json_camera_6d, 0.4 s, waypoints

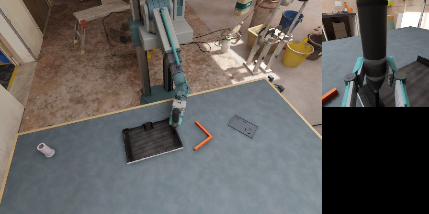R 74 79 901, -24 79 -56, -97 -18 17, 34. Base. Camera 909, -3 -61 -79
{"arm": {"position": [0.074, 0.079, 0.901], "rotation": [-0.030, -0.588, -0.809, -0.970, -0.177, 0.165], "gripper": 0.034}, "base": [0.000, 0.000, 0.000]}

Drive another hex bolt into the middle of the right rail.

{"arm": {"position": [0.074, 0.082, 0.906], "rotation": [-0.030, -0.590, -0.807, -0.970, -0.177, 0.166], "gripper": 0.000}, "base": [0.000, 0.000, 0.000]}
